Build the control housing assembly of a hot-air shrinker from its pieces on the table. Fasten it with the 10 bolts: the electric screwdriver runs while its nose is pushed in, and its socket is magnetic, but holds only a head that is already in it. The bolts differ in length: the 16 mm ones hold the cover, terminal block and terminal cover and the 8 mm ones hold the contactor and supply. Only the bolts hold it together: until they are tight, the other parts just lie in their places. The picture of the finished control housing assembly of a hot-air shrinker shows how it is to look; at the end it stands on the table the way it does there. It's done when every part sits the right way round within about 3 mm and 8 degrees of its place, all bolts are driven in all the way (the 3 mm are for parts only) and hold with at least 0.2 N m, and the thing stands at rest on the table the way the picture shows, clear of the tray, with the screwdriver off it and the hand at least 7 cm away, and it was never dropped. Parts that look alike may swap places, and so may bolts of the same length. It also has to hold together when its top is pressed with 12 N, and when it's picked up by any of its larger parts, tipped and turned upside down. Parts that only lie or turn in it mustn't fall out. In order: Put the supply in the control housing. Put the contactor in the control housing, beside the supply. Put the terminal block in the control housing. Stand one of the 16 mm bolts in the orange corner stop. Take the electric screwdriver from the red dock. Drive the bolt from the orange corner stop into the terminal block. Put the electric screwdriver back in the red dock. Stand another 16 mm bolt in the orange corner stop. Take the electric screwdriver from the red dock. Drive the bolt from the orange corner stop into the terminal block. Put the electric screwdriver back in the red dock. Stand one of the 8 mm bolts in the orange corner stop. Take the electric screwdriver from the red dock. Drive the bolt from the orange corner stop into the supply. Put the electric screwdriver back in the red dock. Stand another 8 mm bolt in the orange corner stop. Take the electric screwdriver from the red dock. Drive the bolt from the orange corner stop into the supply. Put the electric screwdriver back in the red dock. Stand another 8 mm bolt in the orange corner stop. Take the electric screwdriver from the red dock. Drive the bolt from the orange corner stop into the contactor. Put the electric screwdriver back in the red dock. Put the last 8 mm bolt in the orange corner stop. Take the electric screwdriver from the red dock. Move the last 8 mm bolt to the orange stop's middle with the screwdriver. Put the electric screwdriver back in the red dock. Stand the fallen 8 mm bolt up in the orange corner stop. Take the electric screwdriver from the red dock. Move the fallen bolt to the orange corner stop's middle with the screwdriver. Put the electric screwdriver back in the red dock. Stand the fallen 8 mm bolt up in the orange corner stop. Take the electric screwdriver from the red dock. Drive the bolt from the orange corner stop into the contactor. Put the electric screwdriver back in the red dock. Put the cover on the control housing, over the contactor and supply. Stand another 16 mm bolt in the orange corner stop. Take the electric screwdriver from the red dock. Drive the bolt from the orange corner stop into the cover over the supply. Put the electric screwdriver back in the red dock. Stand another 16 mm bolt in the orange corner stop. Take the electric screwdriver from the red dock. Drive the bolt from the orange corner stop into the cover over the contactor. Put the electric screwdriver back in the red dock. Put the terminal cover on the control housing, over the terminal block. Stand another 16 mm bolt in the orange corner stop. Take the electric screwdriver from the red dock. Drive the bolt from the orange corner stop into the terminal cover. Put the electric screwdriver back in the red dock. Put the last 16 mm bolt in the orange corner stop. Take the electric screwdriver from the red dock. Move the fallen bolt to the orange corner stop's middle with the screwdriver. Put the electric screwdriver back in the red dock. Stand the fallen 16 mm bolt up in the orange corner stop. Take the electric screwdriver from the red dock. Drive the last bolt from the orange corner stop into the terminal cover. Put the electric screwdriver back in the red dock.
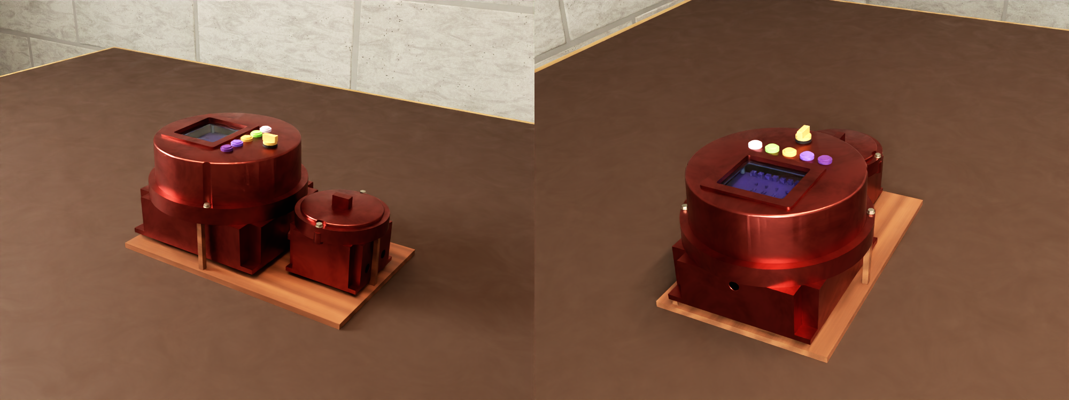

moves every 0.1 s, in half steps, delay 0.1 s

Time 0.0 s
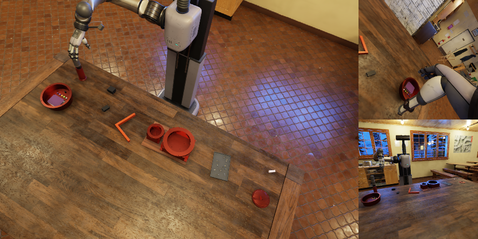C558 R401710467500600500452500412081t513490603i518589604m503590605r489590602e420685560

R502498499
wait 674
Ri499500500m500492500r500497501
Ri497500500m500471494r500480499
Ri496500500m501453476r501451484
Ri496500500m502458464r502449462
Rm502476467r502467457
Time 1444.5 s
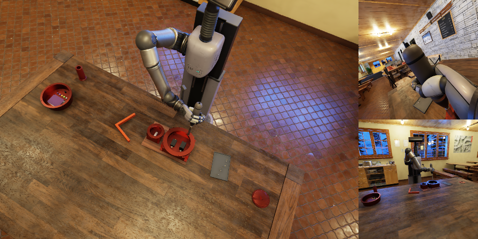C558 R553734398597524499503480402000t514540601i517548604m504547603r490546601e482668448

R494530494e506522482
R492542491
R493550488
R491556485
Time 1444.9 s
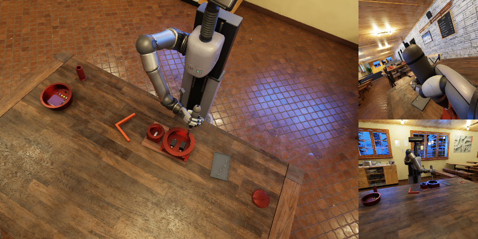C558 R552740397597524499504480402000t514540601i517548604m504547603r490546601e482671445

R490550487
R492540491
R495526496
hold
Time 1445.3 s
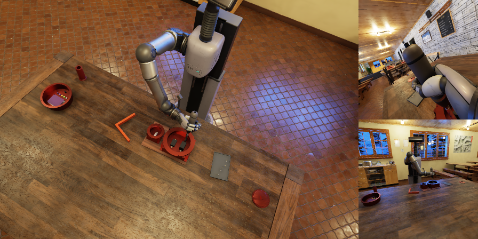C558 R550748394597524499504480402000t514540601i517548604m504547603r490546601e482679441

hold
hold
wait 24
R502500499
R503504498
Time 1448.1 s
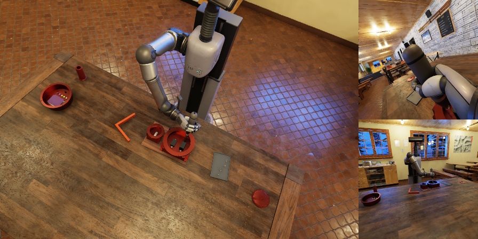C558 R550750394597524499503480402000t514540601i517548604m504547603r490546601e482681441

R503504498
R502504499
hold
R501502502
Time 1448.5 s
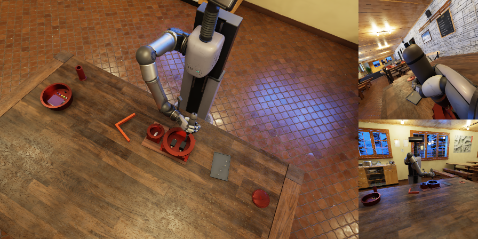C558 R550751394597524499503480402000t514540601i517548604m504547603r490546601e482682440

R503502501
R503502501
hold
hold
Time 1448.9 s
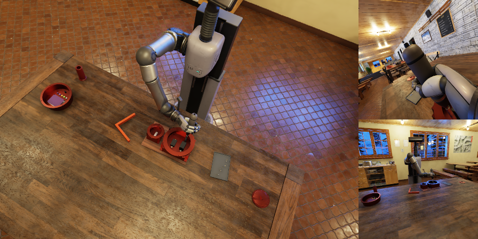C558 R550751393597524499503480402000t514540601i517548604m504547603r490546601e482683440

R501498502
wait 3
R500498500
R498496497503500501500
R496496493506500499500
R495494489510500496500
